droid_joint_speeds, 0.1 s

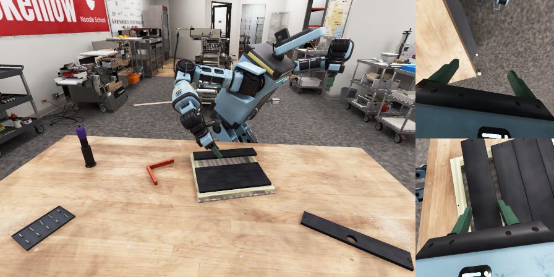R joints 105 146 -106 109 -46 65 -102, 98 -578 78, 41 40 -82, 69 -72 0, 59. L joints 132 17 -70 101 -74 111 -92, 430 41 306, 0 0 -100, 0 100 0, 110. Torso joints 353. Base. Camera 526 -1303 594, -49 73 -47, 83 56 1

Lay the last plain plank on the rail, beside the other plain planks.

[0.03, -0.11, -0.16, -0.03, -0.03, -0.11, -0.10, 0.64, 0.01, 0.00, 0.00, 0.00, 0.01, 0.00, 0.00, 0.00, -0.002, 0.000, 0.000, 0.00]
